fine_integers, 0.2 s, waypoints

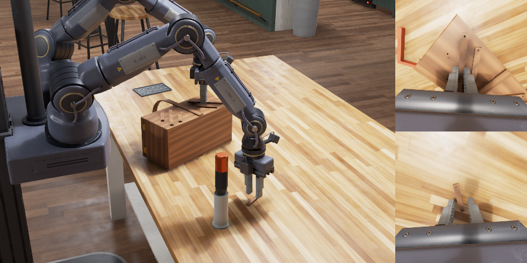R 538 -357 794, 3 -4 -100, 44 -89 5, 26. L 532 51 931, 0 0 -100, -47 -88 0, 10. Base. Camera -92 -1621 1673, 30 85 -44, 94 -34 -1
53830,-35683,79355,30147,7067,364,2596,53231,5125,93129,30478,-7542,-33,1029,0,0,0

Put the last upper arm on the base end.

53756,-35581,77939,30055,9012,72,2596,53270,5104,92957,30467,-7536,-27,40,-4,12,0
